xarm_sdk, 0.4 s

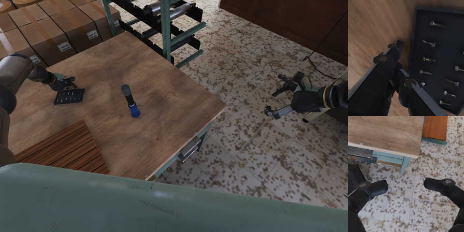R 503 -290 243, 41 51 -76, 88 -45 17, 47, tips 0 -34 129, 23 102 129, 0 32 131, -23 102 129. L 630 683 20, 41 11 -91, -88 -23 -42, 0, tips 0 -24 141, 23 -12 156, 0 -36 158, -23 -9 155. Base. Camera 122 10 697, 51 7 -86, 14 -99 0
right.set_servo_cartesian([502.5, -289.8, 242.7, 167.5, -39.1, 70.6])
right.set_gripper_position(320)
right.move_thumb(0.0, -33.7, 129.4)
right.move_index(23.0, 102.2, 129.1)
right.move_middle(0.0, 31.5, 130.7)
right.move_ring(-23.0, 102.2, 129.1)
left.set_servo_cartesian([629.6, 682.6, 20.1, -154.9, 0.1, -75.3])
left.set_gripper_position(0)
left.move_thumb(0.0, -24.4, 141.0)
left.move_index(23.0, -12.2, 156.5)
left.move_middle(0.0, -35.6, 157.7)
left.move_ring(-23.0, -9.2, 155.4)
base.move(0.0, 0.0, 0.0)

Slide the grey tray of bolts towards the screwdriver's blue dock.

right.set_servo_cartesian([502.3, -290.9, 242.5, 167.5, -39.1, 70.7])
right.set_gripper_position(323)
right.move_thumb(0.0, -33.7, 129.3)
right.move_index(23.0, 102.9, 128.5)
right.move_middle(0.0, 30.8, 130.6)
left.set_servo_cartesian([629.3, 681.6, 12.6, -154.9, 0.2, -75.3])
left.move_thumb(0.0, -37.7, 131.4)
left.move_index(23.0, -11.8, 156.6)
left.move_middle(0.0, -16.0, 156.7)
left.move_ring(-23.0, -9.5, 155.0)
base.move(0.1, -0.1, 0.0)
